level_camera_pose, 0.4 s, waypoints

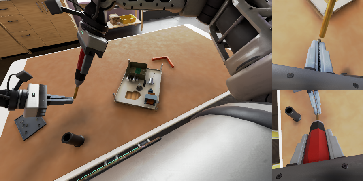R -182 216 256, -50 81 -29, -51 0 86, 31. L -282 348 200, 64 68 36, 50 0 -87, 2. Base. Head -25 54. Camera 1249, 0 81 59, 100 0 0
R455554314450581471449500586031 L430587300564568536550500413002 B500500500 E500500

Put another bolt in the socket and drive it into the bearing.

R455554314450581471449500586000 L431587300564568536550500413000 E501500
